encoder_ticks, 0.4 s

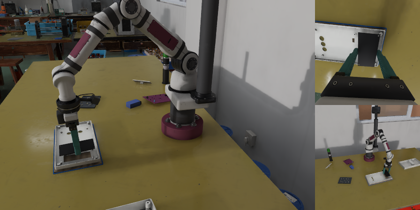R joints -18 43 95 -18 53 1, 407 120 818, -3 -6 -100, -10 99 -6, 58. Camera 314 918 1303, -20 -89 -41, -97 22 0
1843,2540,3125,1846,2649,2061,58

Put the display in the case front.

1846,2561,3125,1852,2625,2067,48
